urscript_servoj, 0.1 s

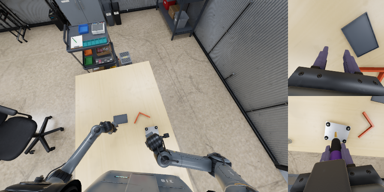R joints 8 28 -83 127 50 -105 -90, 177 -51 307, 0 0 -100, 82 57 0, 29. L joints -19 27 -16 90 -37 -58 -63, 240 281 92, 0 0 -100, 87 -50 0, 44. Torso joints 707. Base. Camera 216 4 1055, 36 2 -93, 7 -100 0
servoj([0.1400, 0.4879, -1.4503, 2.2095, 0.8719, -1.8275, -1.5693]) # right
rq_move(175) # right
servoj([-0.3311, 0.4722, -0.2835, 1.5706, -0.6413, -1.0053, -1.0920]) # left
rq_move(136) # left
set_torso([0.707])
set_base([0.000, 0.000, 0.0000])

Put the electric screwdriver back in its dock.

servoj([0.1415, 0.4880, -1.4503, 2.2111, 0.8714, -1.8297, -1.5673]) # right
rq_move(255) # right
servoj([-0.3316, 0.4732, -0.2871, 1.5711, -0.6357, -1.0015, -1.0947]) # left
set_base([0.000, 0.000, -0.0002])
